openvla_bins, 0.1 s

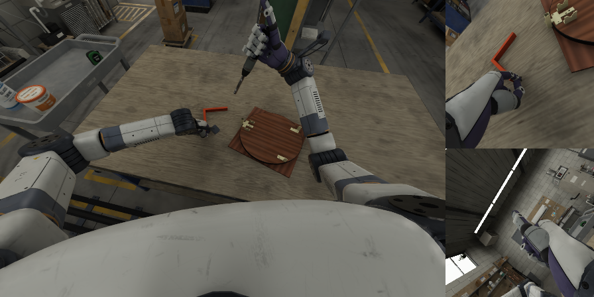R 71 -279 371, -69 35 -64, -53 -84 10, 0, tips 68 94 80, 22 37 67, 6 32 59, -11 29 57, -27 36 68. L -96 -41 692, -3 61 79, -21 77 -60, 0, tips 33 -78 94, 29 -109 122, 5 -40 64, -9 -38 59, -22 -38 55. Base. Camera 607, 0 -50 -87

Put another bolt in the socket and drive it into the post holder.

128 128 128 128 128 128 0 128 128 128 128 128 128 128 128 128 128 128 128 128 128 128 129 128 129 128 128 128 0 128 128 128 128 128 128 128 128 128 128 128 128 128 128 128 128 128 128
